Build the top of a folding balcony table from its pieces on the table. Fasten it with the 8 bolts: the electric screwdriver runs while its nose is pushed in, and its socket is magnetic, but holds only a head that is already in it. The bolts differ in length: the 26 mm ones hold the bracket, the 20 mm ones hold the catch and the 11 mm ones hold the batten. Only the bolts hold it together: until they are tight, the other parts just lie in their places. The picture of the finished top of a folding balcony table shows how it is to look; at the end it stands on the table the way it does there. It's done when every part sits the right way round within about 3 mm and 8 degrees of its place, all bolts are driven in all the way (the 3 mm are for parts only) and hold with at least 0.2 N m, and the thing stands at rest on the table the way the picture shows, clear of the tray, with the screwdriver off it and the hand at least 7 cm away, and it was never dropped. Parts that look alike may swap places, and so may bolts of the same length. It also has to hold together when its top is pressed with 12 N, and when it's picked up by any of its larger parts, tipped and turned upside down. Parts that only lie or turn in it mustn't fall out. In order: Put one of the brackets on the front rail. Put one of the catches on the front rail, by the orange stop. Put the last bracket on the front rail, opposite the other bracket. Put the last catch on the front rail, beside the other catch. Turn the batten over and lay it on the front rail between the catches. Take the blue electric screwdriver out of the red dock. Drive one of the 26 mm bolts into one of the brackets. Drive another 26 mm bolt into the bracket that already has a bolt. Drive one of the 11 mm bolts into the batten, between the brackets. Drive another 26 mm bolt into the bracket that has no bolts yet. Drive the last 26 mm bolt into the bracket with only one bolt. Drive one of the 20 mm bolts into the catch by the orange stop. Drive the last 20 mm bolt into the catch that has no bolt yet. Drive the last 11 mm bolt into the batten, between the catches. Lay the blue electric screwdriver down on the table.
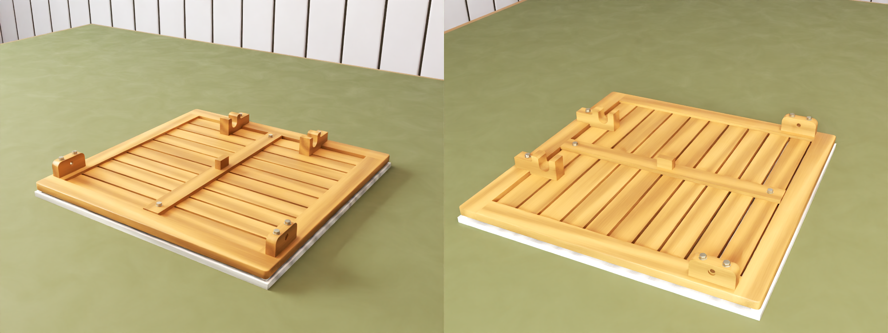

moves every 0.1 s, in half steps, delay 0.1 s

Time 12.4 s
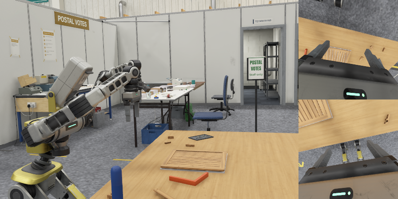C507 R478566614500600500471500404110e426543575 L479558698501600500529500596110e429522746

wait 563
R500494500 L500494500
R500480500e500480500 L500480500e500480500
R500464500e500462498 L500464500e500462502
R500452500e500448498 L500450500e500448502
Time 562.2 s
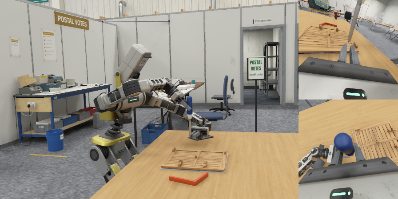C507 R558570703568570477467500406033e476533661 L559612710445510417417499555010e556591816

R519508447500510498500 L522502543520484504500e502466553
R524520427502512500500 L520504545526478505500
R528528420500512500500 L518502544529476508500
R526536428500512500500 L520504545529476508500
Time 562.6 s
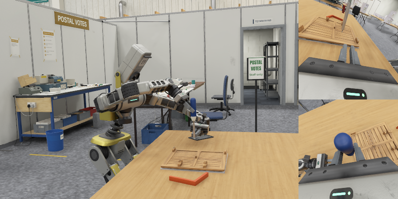C507 R563573691566570473460501408033e474536658 L564613719455522413411488543010e556584827

R521542445500510502500 L522506545529476506500
R513542466498508502500 L519506547531476506500
R507536483 L517504548531476508500
R503524496500502500500 L517504550529476508500
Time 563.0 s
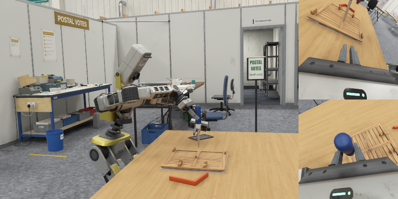C507 R567581680563570467454500411033e474541656 L568614729470540414405476522010e555575838

R500514500 L517504550529476506500
L519504551531476506500
R498500502 L519504551531476508500
L518506552531476508500
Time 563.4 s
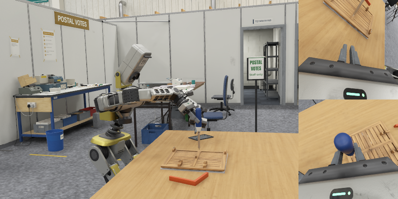C507 R567584680563570467454500411033e474543656 L572615739483557420405470499010e552566846

L518506552531476506500
L518508552531476506500
L518510554529476508500
L520510555529474508500
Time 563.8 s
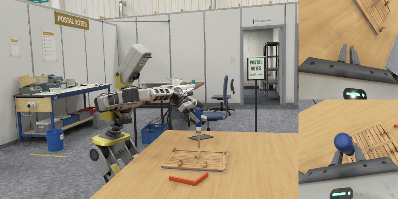C507 R567584680563570467454500411033e474543656 L576617752494575434409468472010e548561851

L520508555531474508500
L518506554531476508500e497486504
L518508556531476506500
L518508556531476506500
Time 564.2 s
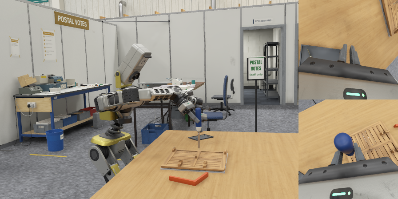C507 R567584680563570467454500411033e474542656 L580618762500586450417472452010e547559853

L516512556531476506500
L516510554529476506500
L514512554529476508500
L514510556531476508500
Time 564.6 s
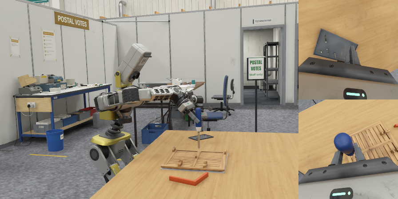C507 R567584680563570467454500411033e474542656 L584620774503595470429481433010e547558853

L516510556531476506500
L516512554529478506500
L515518548526480505500
L511522537520484504500
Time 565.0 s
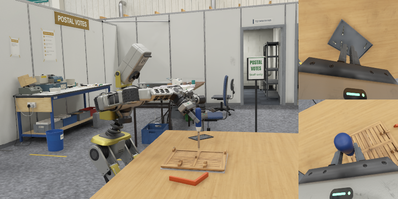C507 R567584680563570467454500411033e474542656 L587623787501600494444496417010e549558851

L505524525514490503500
L502522513508494502500
L501516504
L500508500
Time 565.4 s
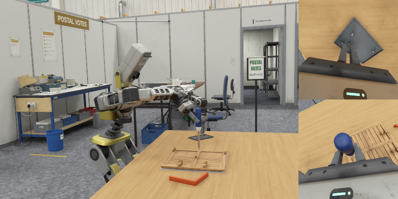C507 R567584680563570467454500411033e474542656 L588627790500600500448500414010e549559850

hold
hold
hold
hold
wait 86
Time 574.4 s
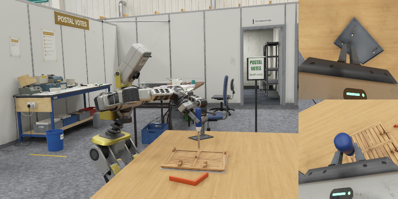C507 R567584680563570467454500411033e474542656 L588628790500600500448500414010e550559849

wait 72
R500500500 L500502500500502500500
R502500502 L498504502
R502504502 L498506502500502500500
R500506500 L498508502500504502500
R498506500 L498510500
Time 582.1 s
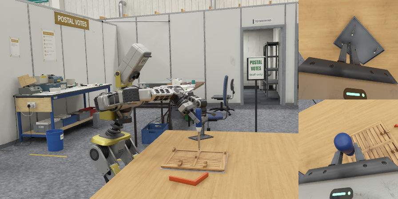C507 R567585680563570467454500411033e475543656 L588629791500600500447500416010e550559849

R498506500 L498512500500502500500e502494498
L498512500
R500504500 L500508500
L500506500
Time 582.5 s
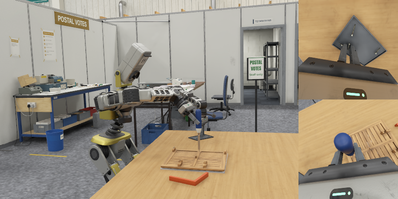C507 R567587680563570467454500411033e475543656 L587631790500600500446500416010e550558849

R500502502 L498504500
R500502502 L498502500
hold
R500500500
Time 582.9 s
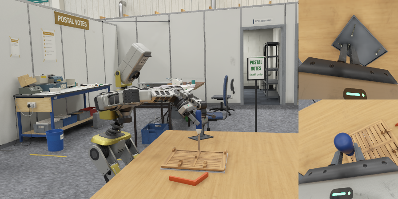C507 R567588680563570467454500411033e475543656 L587632790500600500446500416010e550559849

L500500500500500500497
hold
R500500500 L500500500500500500497
hold
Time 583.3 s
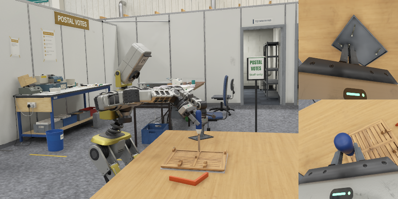C507 R567588680563570467454500411033e475543656 L587632790500600500446500416002e550559849

R500498500
hold
hold
L500500500500500500508
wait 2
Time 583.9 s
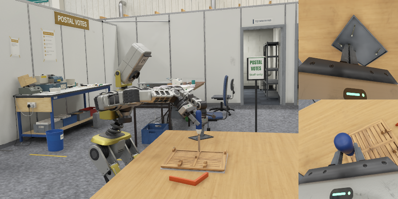C507 R567588680563570467454500411033e475544656 L587632790500600500446500416002e550559849

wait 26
R500500502 L500496502
L500492502
R498504500 L500484500
R498506500 L501482496498500500500
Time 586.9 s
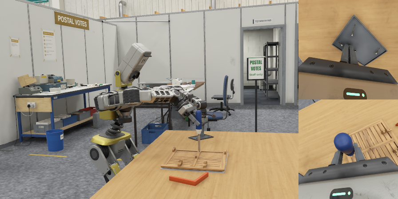C507 R567588680563570467454500411033e475544656 L587630790500600500446500416002e550558849

R498506500 L500480490496502499500
R498506500 L496480481492508498500
R498508500 L492482468484512497500
R498510500 L488484455478516496500
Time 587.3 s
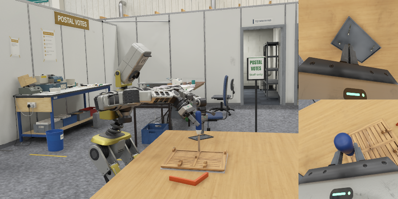C507 R567589680563570467454501411033e475544656 L587627788501600496443497418002e549558850

L486488448474520495500
L482488446471522494500
R498508502 L482488444469522494500
L482488444469522494500
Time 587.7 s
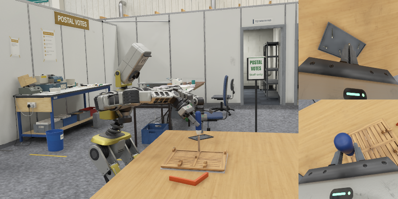C507 R567589681564570467454501411033e475544655 L583624777502597476431484429002e548558851

R500510502 L481488443471522494500
R500510500 L483488442471522494500
L483488442469522494500
L483488442469522494500
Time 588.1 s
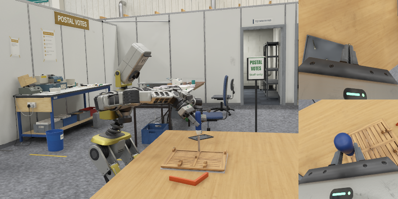C507 R567589681564570467454500411033e475544656 L579621763500588453419473449002e547559852

L482488444469522494500
R498510500 L482488444471524494500
L482492446471524494500
L482492446469522494500
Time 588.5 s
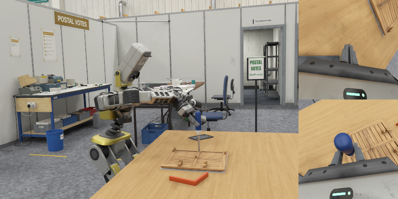C507 R567589681564569467454500411033e475544655 L576619752495578437411468468002e548561851

L480492447469522494500
L480492447471522494500e512512482
L478492447471522494500
R500510502 L478492447469522494500
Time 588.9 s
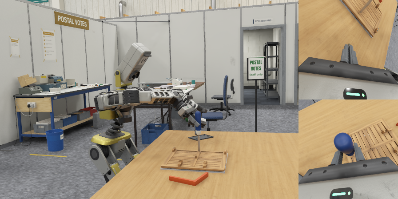C507 R567589681564569467454501411033e475544655 L570617739485560422406467493002e551564846

L478494447469522492500
R500510500 L479492449469522492500
L479494451471522494500
L479494451471524494500
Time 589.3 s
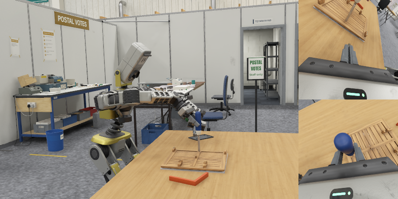C507 R567590681564570467454500411033e475544656 L566616730475544414405472513002e553570842

L479494449469524494500
L480494447469522494500e509548453
L480498447471522492500
R500510500 L479498449471522492500
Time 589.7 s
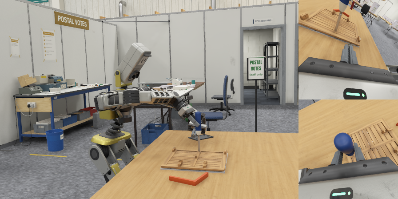C507 R567590681564570467454500411033e475544656 L562615719462526411408481534002e555581833

L481496453469522494500
L482496456471520494500
R500512500 L483496460476518495500
L486496469482514497500
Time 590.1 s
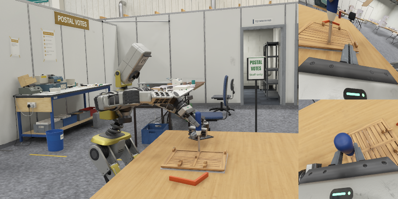C507 R567590681564570467454500411033e475545656 L557614708447508415415495553002e555592817

L490496480488508498500
L494498489492504498500
R500510498
hold
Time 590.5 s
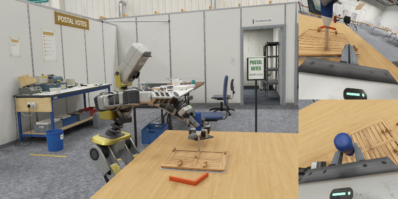C507 R567590681564570467454500411033e475545656 L556613705444503418417500556002e554595813

hold
hold
hold
R500510500
